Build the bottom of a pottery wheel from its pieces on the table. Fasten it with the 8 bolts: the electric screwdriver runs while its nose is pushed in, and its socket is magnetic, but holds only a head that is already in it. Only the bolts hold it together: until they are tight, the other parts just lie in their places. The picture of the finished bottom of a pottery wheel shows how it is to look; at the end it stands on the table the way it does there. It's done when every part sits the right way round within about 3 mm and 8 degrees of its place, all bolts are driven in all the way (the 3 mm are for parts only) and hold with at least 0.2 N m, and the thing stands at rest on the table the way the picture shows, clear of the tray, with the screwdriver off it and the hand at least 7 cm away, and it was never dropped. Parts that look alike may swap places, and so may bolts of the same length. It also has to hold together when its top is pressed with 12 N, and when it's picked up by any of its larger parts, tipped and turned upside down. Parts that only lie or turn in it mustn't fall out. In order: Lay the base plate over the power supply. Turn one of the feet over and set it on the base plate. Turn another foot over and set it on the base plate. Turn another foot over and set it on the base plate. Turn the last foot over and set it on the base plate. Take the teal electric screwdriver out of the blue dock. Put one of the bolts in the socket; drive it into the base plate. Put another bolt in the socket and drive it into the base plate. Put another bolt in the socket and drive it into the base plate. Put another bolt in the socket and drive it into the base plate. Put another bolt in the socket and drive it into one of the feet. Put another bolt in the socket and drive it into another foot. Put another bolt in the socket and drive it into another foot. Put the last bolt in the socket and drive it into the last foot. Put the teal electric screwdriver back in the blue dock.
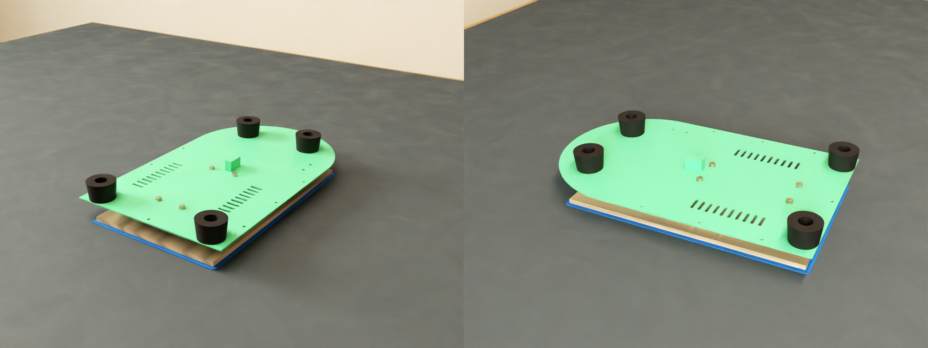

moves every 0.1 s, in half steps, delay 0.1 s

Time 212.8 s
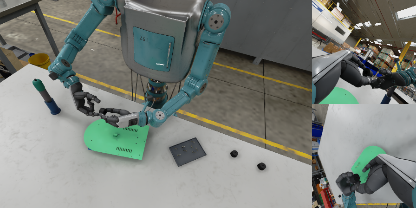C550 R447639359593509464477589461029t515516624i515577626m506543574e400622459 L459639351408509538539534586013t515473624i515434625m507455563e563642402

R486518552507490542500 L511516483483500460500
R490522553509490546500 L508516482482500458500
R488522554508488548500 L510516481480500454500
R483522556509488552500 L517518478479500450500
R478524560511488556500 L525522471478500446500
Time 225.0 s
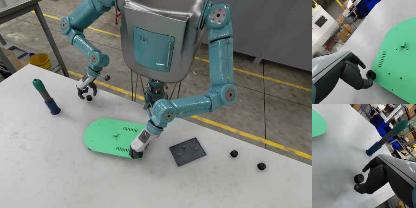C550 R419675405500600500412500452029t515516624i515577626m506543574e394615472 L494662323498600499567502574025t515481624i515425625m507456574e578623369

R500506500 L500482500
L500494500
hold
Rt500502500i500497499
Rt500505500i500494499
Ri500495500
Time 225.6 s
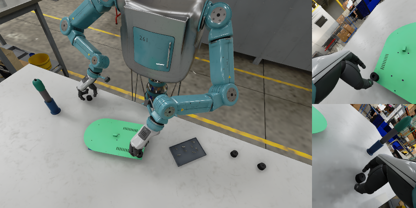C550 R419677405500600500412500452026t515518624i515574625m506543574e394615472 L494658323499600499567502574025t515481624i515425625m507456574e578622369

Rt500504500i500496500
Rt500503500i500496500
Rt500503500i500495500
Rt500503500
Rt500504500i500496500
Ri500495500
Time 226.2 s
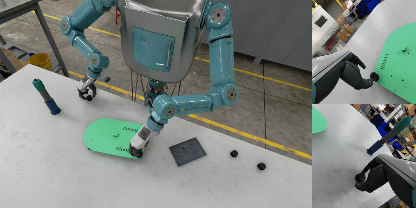C550 R419677405500600500412500452017t515524624i515568625m506543574e394615472 L494658323499600499567502574025t515481624i515425625m507456574e578622369

Rt500504500
Rt500501500i499500500
Rt500503499i500496499
Rt500508498i501492497m500500497
Rt501511497i502488496
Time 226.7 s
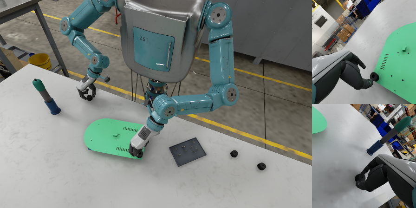C550 R419677405500600500412500452013t515526624i515565625m506544573e394615472 L494658323499600499567502574025t515481624i515425625m507456574e578622369

Ri502489497m500500497
Rt501511498m500500497
Rm500500497
Rm500500497
Rm500500497
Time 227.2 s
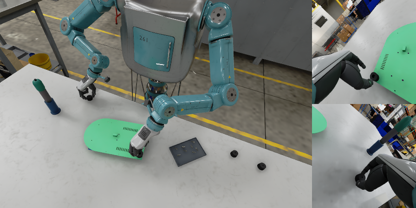C550 R419677405500600500412500452012t515527624i516564625m506544568e394615472 L494658323499600499567502574025t515481624i515425625m507456574e578622369

Rm500500497
Rm500500497
Rm500500497
Rm500501498
Rm500501498
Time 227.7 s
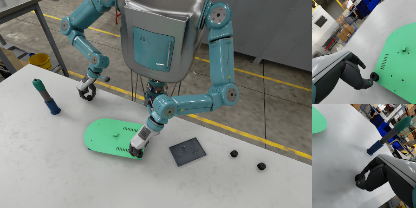C550 R419677405500600500412500452013t515527624i516564625m507545563e394615472 L494658323499600499567502574025t515481624i515425625m507456574e578622369

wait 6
Rt501511497
hold
hold
R500496500 L497498503501500504500t500502500i500498500
R500490500e493494494 L490494508504500509500
R499478498 L482490515508500521500
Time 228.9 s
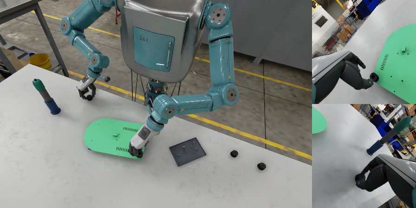C550 R419676405500600500412500452012t516527624i516564625m507545563e394614472 L493658324495600500567503574027t515482624i515424625m507456574e578622369

R499464498 L472484523513500534500
R501454497499500498500 L464478529518500542500
R507448495500500496500 L460478535521500550500
R516450485499502487500 L460476535522502554500
R531456473497506475500 L465476532523502555500
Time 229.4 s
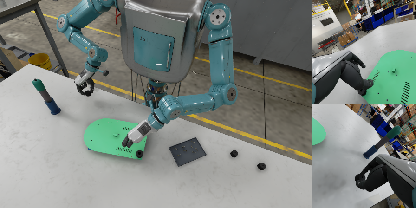C550 R421663403507600499412506453012t516527624i516564625m507545563e391612470 L481651333454587518563518576028t515483624i515423625m507456574e582627376

R545462461495508465500 L471478530523500555500
R556466449492510456500e507510467 L478480527521500556500
R562472442492510452500 L488480524521500556500
R563476442492512450500 L499480520522500554500
R565478441491512448500 L506480517524500553500e497526548
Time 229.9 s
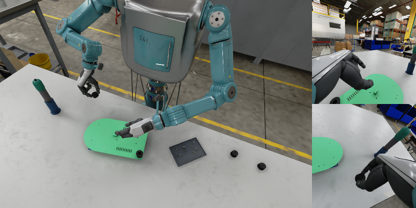C550 R438655389546588490417539460012t516527624i516564625m507545563e394615462 L476644340419549532550530581028t515483624i515423625m507456574e587631384

R565476439491512448500 L514482514522500554500
R562476438492510450500 L519482512521502554500
R561476436492510450500 L526484507519502550500
R557476431491512448500 L523486504516500541500
R556476427490512446500 L516490503511500528500
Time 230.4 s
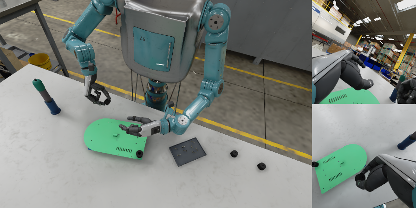C550 R455648373577560480437568463012t516527624i516564625m507545563e402623455 L481639342407508537537535586028t515483624i515423625m507456574e577641401

R551478427490512446500e538528475 L508494503506500517500
R546480425489514444500
R541480427490514446500
R535482433492512450500
R524486446493510458500
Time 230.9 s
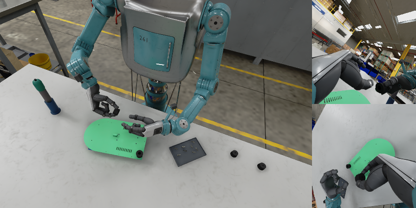C550 R468639351593511466476589462012t516527624i516564625m507545563e413630447 L482638342407500537535535587028t515483624i515423625m507456574e575642403

R516490462493508471500
R507494480496504484500
R503498492500502494500
R501500497499502498500
hold
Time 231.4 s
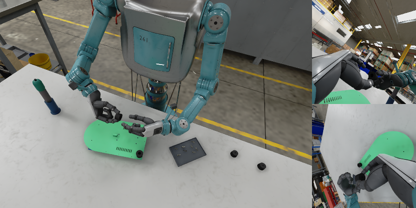C550 R469638347593500463485591460012t516527624i516564625m507545563e418632446 L482638342407500537535535587028t515483624i515423625m507456574e575642403

hold
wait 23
L498500501
L493498503
L483498506
L476498511
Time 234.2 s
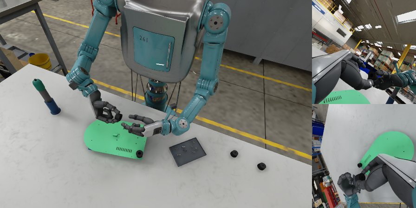C550 R469638347593500463484590460012t516527624i516564625m507545563e418632446 L481638343407500537535535587028t515483624i515423625m507456574e574642404

L475498512
L476500511
L479500508
L485500506
L491500504
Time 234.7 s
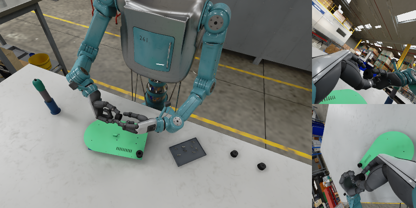C550 R469638347593500463484590460012t516527624i516564625m507545563e418632446 L475637346407500537535535587028t515483624i515423625m507456574e570642404

hold
hold
Lt501499500
Lt501495500i500504500
hold
Li500504500
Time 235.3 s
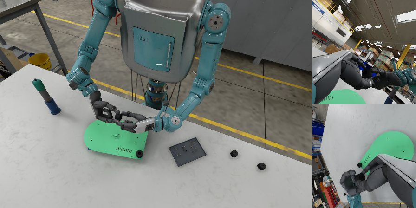C550 R469638347593500463484590460012t516527624i516564625m507545563e418632446 L474637346407500537535535587023t516480624i515426625m507456574e570642405

Lt500497500i500503500
Lt500497500i500504500
hold
Lt499497500i499503500
Li499503500
Lt500497500i500503500
Lt500497500i500504500
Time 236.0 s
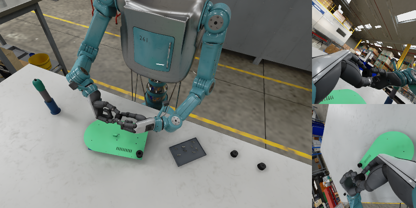C550 R469638347593500463484590460012t516527624i516564625m507545563e418632446 L474637346407500537535535587015t515474624i515432625m507456574e570642405

L500500500502500499500t500497500i500499500
Lt500499500i500502500
Lt500495499i501507499m500500498
Lt501491498i502512497m500500497
Lt501490498m500500497
Lt501488497i502512497m500500497
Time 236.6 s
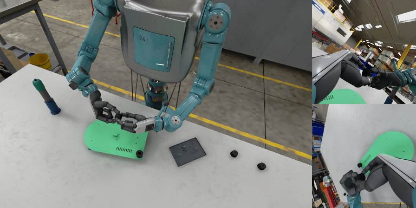C550 R469638347593500463484590460012t515527624i516564625m507545563e418632446 L474637346407500537535534587013t515473624i515434625m507456572e570642405

Rt502510497 Lm500500497
Lm500500497
Lm500500497
Lm500500497
Lm500500497
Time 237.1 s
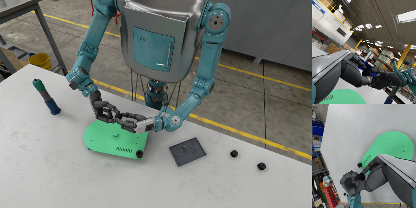C550 R469638347593500463484590460012t516527624i516564625m507545563e418632446 L474637346407500537535534587013t515472624i516434625m507456567e570642404

Lm500500497
Lm500500497
Lm500499498
hold
hold
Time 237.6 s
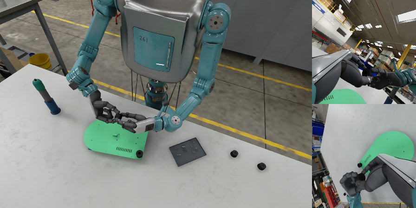C550 R469638347593500463484590460012t516527624i516564625m507545563e418632446 L474637346407500537535534587013t515472624i516434625m507455563e570642405

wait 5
Lt502489498
hold
hold
Rt501511498 Lt501489497
Li501512497
hold
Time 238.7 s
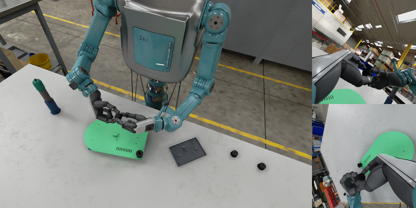C550 R469638347593500463484590460012t516527624i516564625m507545563e418632446 L474637346407500537535534587013t516472624i516434625m507455563e570642405

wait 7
Rt500505499i500495499
Rt499500500i500499500
Rt500499500i500501500
Rt500498500i500501500
Rt500498500i500502500
Rt500497500i500503500
Rt500492500i500509500m500499504 Lt500489497
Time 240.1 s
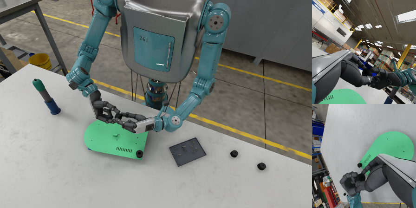C550 R469638347593500463484590460017t515524624i515567625m507545563e418632446 L474637346407500537535534587013t516472624i515434625m507455563e570642405

Rt500493500i500509500m500499506
Ri500507500m500500507
Rm500500506
Rm500500505
Rm500500504
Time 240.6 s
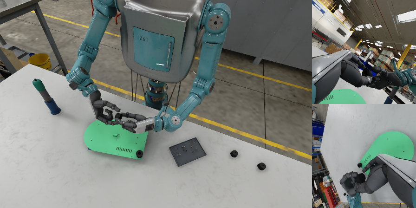C550 R469638347593500463484590460028t515517624i515576625m507544572e418632446 L474637346407500537535534587013t515473624i515434625m507455563e570642405

hold
hold
L502500499
L506500500
R496500501 L512500498499500498500
R493498503 L516502498496502495500
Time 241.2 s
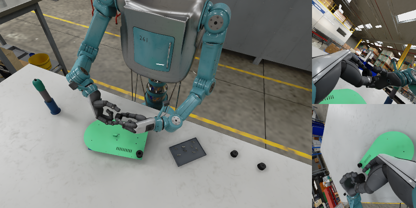C550 R469638347593500463484590460028t515517624i515577625m507544574e418632446 L475637346407500537535534587013t515473624i515434625m507455563e571642404

R487498505 L515506505491506486500
R481500507 L509510518483508477500
R480500510 L502514529474512465500
R484500508 L496520540467516457500
R489502504 L495522543464518451500
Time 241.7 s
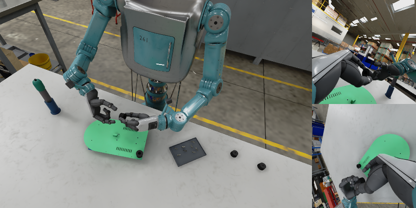C550 R465637349593500463484590460028t515517624i515577625m507544574e415632448 L477642352415531542552539576013t515473624i515434625m507455563e583638397

L500522539464516451500
L509522531463516452500
L518524525462518450500
L526524518464518450500
L532526511464516450500
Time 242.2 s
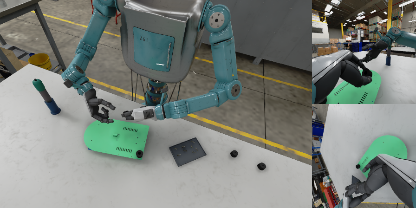C550 R464638349593500463484590460028t515517624i515577625m507544574e415632448 L481649359442573536576533556013t515473624i515434625m507455563e592629384

L540526504464516450500
L545526496464518450500
L548528490464518451500
L547530489468514456500
L540532491474512465500
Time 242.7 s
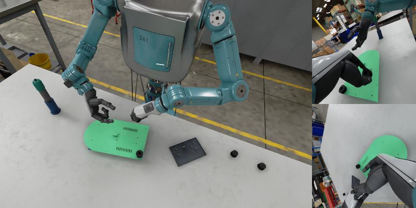C550 R464638349593500463484590460028t515517624i515577625m507544574e415632448 L494658358485598513593509536013t515473624i515434625m507455563e593623376

L528536496483510477500
L515536499491506486500
L504534500
L501528502499500498500
L501520502
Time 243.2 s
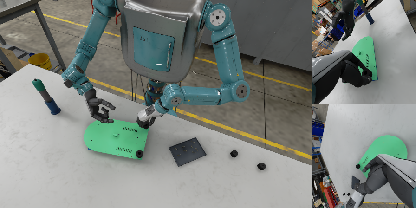C550 R464638349593500463484590460028t515517624i515577625m507544574e415632448 L499667356501600502595498530013t515473624i515434625m507455563e593624377

L500512500t502489497
hold
hold
Lt501489498
hold
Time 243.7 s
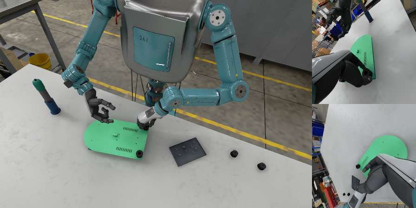C550 R464638349593500463484590460028t515517624i515577625m507544574e415632448 L500669356501600502595499531013t516473624i515434625m507455563e593624377

hold
Lt500489497
hold
hold
hold
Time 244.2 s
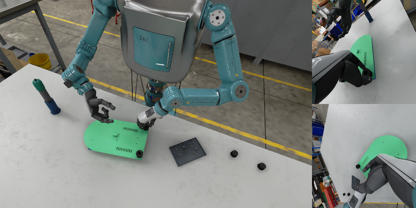C550 R464638349593500463484590460028t515517624i515577625m507544574e415632448 L499669357501600502595499531013t515473624i515434625m507455563e593624377

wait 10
L500502500
L500504500497500499500
hold
L500502500
hold
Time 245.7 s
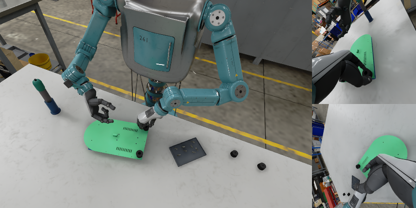C550 R464638349593500463484590460028t515517624i515577625m507544574e415632448 L500669356501600501595498531013t515473624i515434625m507455563e593624378

Lt500491498i501509498
Lt500497499i500503499
Lt500501500i500499500
Lt500501500i500499500
Lt500502500i500498500
Lt500502500i500498500
Lt500505500i500495500m500500501
Lt500506500i500494500m500501505
Lm500502507
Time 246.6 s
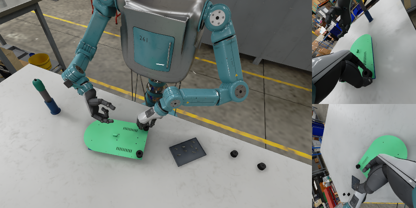C550 R464638349593500463484590460028t515517624i515577625m507544574e415632448 L500669356501600501595498531021t515478624i515429625m507455564e593624378

Lt500503500m500501507
Lm499500506
hold
hold
Lm500500501
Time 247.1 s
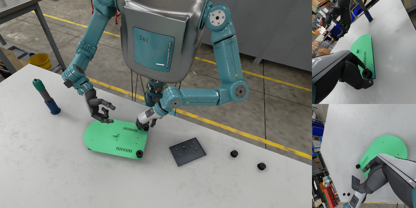C550 R464638349593500463484590460028t515517624i515577625m507544574e415632448 L500669356501600501595498531026t515481624i515425625m506457574e593624378

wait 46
R500500504498496505500 L500496500
R500502511497492510500 L500490500
R497506520494486519500 L500480500
R497510531491480531500 L502470499
R496512540487474539500 L501464497
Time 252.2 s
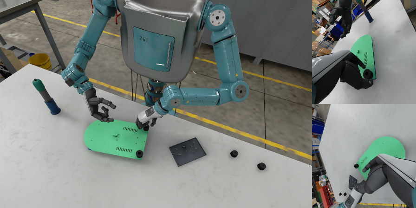C550 R464639353595509470478587456028t515517624i515577625m507544574e412630449 L500666356502600500595498531026t515481624i515425625m506457574e593624376

R495514544485470544500 L500462500
R491516544485468546500 L500470500
R486516542485468546500 L500480500
R481514539485468546500 L500490500
R479514536485468546500
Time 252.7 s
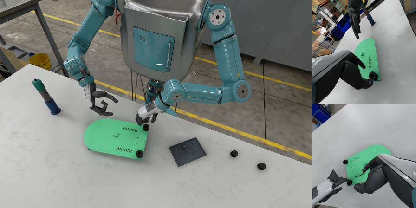C550 R461645365589545492461567437028t515517624i515577625m507544574e404624452 L500659356501600500595498531026t515481624i515425625m506457574e593622374

R476514533485468546500
R475514531484468547500
R472516528484468547500
R469518525485468546500
R467518521485468546500
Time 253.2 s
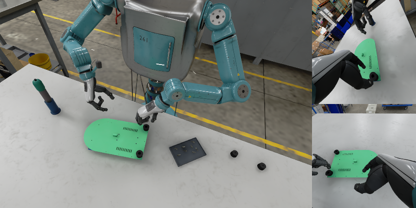C550 R453650374562578505459538417028t515517624i515577625m507544574e397618455 L500659356501600501595498531026t515481624i515425625m506457574e593622374

R467516519486468548500
R468518517486468548500
R468520512485468546500
R471520507487470544500
R472518506487474539500
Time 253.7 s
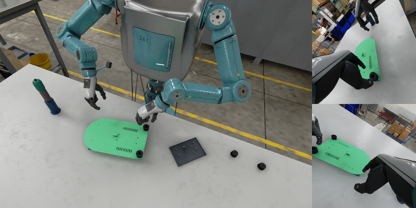C550 R443656378521598506476511404028t515517624i515577625m507544574e394615457 L500659356501600501595498531026t515481624i515425625m506457574e593622374

R478514504490480530500
R484508504493486520500
R492504501496492512500
R498502501
hold
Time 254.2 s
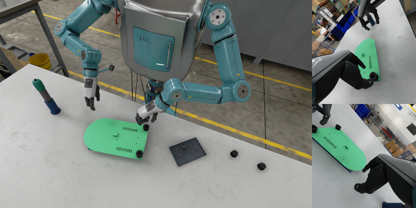C550 R438658379500600500488500401028t515517624i515577625m507544574e393614459 L500659356501600501595498531026t515481624i515425625m506457574e593622374

hold
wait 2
B500503500
B499514500
B499529500
B499543499
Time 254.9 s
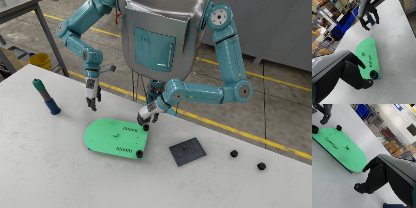C550 R445658376500600500488500401028t515517624i515577625m507544574e399614457 L507659354502600500595498531026t515481624i515425625m506457574e598622372

B498551499
B498554499
B498551500
B498543500
L498500501 B498531500
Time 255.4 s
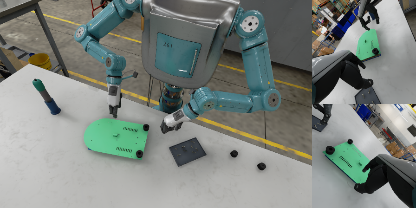C550 R471658367500600500488500401028t515517624i515577625m507544574e425614448 L533659344501600501595499530026t515481624i515425625m506457574e624622363

B499515499
hold
hold
hold
hold
